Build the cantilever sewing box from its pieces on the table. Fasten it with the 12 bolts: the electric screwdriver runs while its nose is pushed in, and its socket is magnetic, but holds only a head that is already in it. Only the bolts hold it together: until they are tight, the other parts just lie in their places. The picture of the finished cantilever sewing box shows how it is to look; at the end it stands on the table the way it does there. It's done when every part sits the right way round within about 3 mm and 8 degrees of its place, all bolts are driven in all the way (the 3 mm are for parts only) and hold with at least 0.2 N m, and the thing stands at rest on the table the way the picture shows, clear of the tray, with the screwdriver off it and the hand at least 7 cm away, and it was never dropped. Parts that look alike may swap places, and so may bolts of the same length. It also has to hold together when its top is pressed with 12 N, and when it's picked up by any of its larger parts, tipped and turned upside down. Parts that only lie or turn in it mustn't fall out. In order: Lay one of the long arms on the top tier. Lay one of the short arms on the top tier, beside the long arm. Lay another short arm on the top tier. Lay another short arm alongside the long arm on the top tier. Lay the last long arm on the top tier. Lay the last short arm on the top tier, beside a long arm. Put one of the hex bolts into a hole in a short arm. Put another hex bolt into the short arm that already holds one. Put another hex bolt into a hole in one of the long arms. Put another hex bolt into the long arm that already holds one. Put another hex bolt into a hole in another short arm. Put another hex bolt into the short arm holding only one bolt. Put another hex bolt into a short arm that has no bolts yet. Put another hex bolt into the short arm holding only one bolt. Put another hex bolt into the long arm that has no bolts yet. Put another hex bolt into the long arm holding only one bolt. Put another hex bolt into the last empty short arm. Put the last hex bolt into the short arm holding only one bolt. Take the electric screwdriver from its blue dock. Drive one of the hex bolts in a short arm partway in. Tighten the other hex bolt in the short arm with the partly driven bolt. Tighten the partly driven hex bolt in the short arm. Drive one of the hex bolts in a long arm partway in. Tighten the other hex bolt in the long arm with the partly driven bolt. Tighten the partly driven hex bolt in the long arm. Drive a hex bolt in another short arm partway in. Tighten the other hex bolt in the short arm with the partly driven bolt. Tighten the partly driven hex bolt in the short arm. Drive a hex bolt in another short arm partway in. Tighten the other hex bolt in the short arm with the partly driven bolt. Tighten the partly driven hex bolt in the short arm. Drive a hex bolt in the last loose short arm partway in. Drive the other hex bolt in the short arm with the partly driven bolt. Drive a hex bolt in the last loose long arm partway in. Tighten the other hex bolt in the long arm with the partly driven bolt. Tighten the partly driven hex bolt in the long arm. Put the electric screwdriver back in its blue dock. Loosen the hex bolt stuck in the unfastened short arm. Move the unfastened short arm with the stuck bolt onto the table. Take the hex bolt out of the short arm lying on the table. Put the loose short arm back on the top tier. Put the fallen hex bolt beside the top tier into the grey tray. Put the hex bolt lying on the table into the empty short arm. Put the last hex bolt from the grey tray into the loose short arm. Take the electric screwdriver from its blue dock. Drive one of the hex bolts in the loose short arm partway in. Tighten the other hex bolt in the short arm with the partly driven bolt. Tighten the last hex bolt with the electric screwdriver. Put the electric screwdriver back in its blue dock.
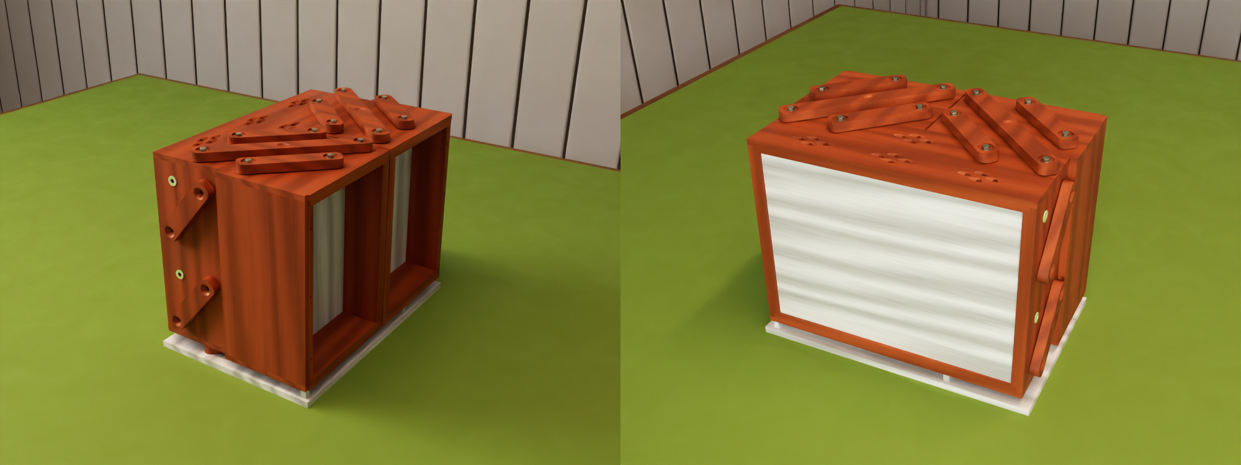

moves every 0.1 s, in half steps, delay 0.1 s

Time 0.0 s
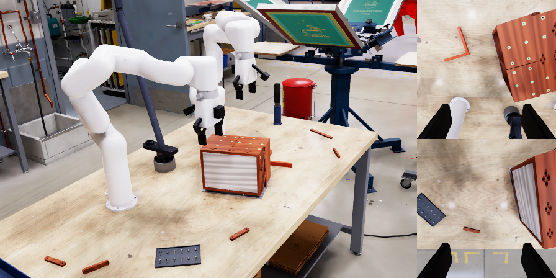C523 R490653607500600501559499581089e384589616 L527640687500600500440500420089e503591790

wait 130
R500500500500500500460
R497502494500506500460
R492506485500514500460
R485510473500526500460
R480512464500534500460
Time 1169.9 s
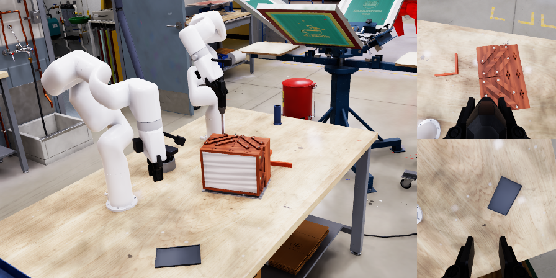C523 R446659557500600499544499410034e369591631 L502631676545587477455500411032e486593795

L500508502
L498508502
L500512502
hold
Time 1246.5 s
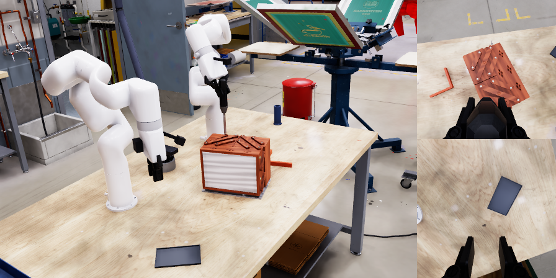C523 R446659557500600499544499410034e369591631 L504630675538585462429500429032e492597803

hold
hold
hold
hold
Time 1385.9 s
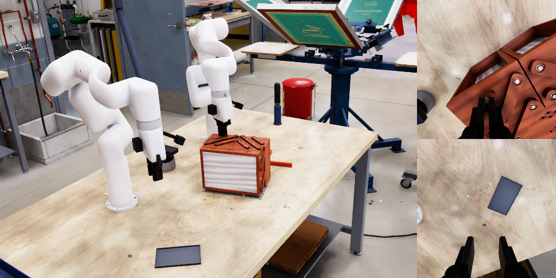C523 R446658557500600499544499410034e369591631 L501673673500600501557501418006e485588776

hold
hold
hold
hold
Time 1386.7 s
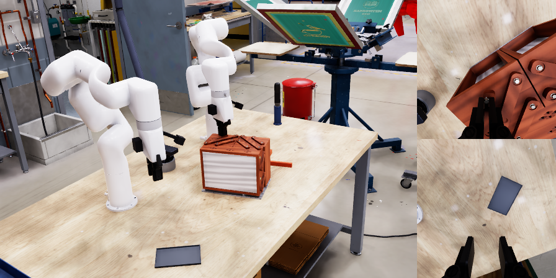C523 R446658557500600499544499410034e369591631 L501673673500600501557501418006e485588776

hold
hold
hold
hold
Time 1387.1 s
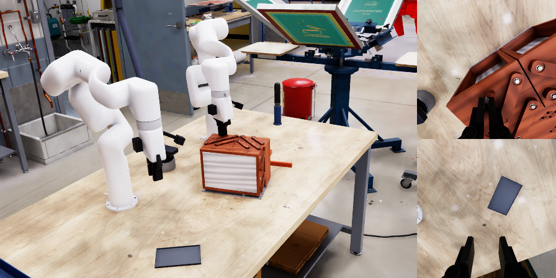C523 R446658557500600499544499410034e369591631 L501673673500600501557501418006e485588776

hold
hold
hold
hold
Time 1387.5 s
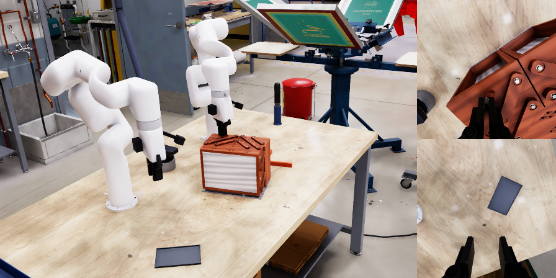C523 R446658557500600499544499410034e369591631 L501673673500600501557501418006e485588776

hold
hold
hold
hold
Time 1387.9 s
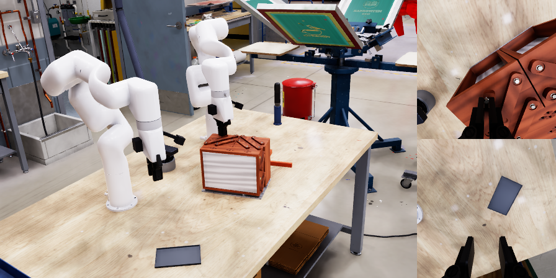C523 R446658557500600499544499410034e369591631 L501673673500600501557501418006e485588776

hold
hold
hold
hold
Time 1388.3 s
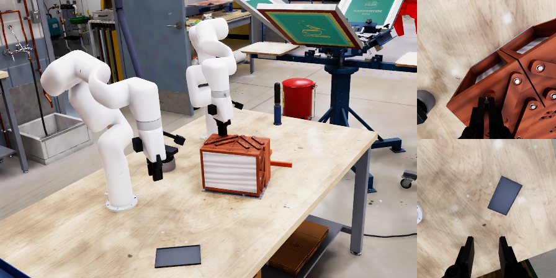C523 R446658557500600499544499410034e369591631 L501673673500600501557501418006e485588776

hold
hold
hold
hold
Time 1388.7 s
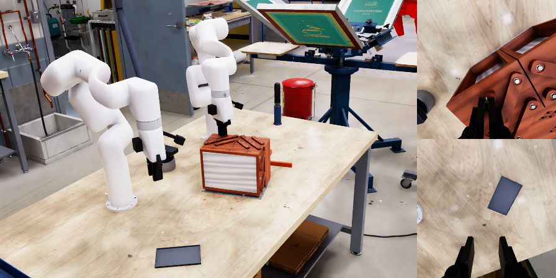C523 R446658557500600499544499410034e369591631 L501673673500600501557501418006e485588776

hold
hold
hold
hold
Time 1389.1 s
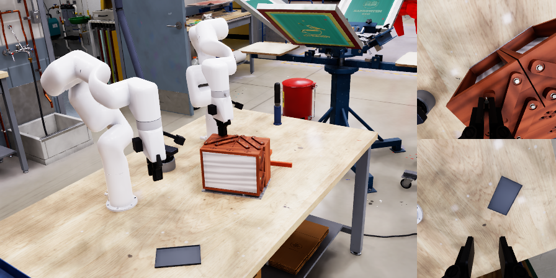C523 R446658557500600499544499410034e369591631 L501673673500600501557501418006e485588776

hold
hold
hold
hold
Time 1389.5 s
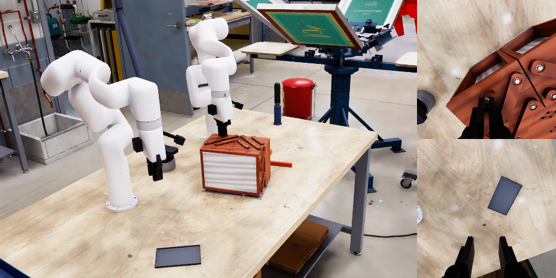C523 R446658557500600499544499410034e369591631 L501673673500600501557501418006e485588776

hold
hold
hold
hold
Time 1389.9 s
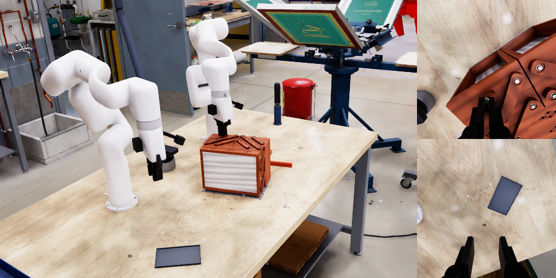C523 R446658557500600499544499410034e369591631 L501673673500600501557501418006e485588776

hold
hold
hold
hold
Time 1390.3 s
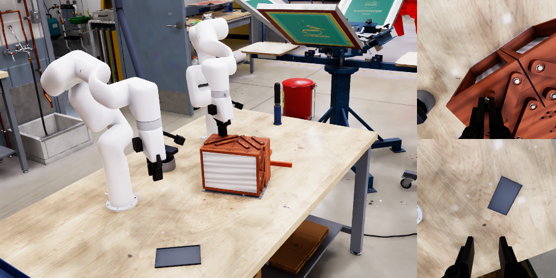C523 R446658557500600499544499410034e369591631 L501673673500600501557501418006e485588776

L500498500
L500496500
hold
hold
hold
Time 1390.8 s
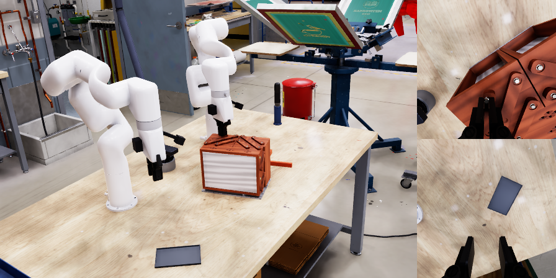C523 R446658557500600499544499410034e369591631 L501673673500600501557501418006e485588776

hold
hold
hold
hold
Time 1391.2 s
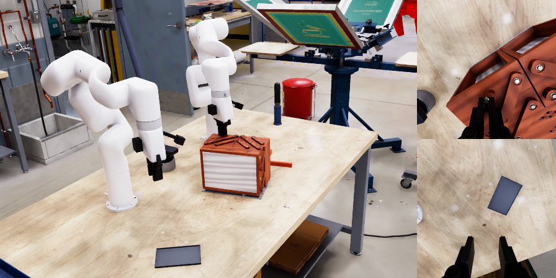C523 R446658557500600499544499410034e369591631 L501673673500600501557501418006e485588776

hold
hold
hold
hold
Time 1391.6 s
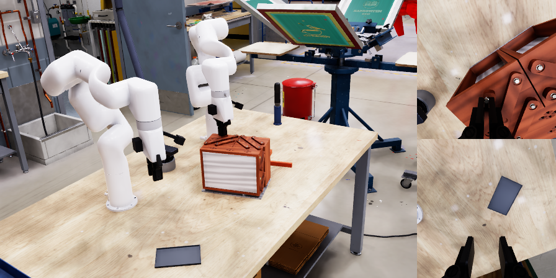C523 R446658557500600499544499410034e369591631 L501673673500600501557501418006e485588776

hold
hold
hold
hold
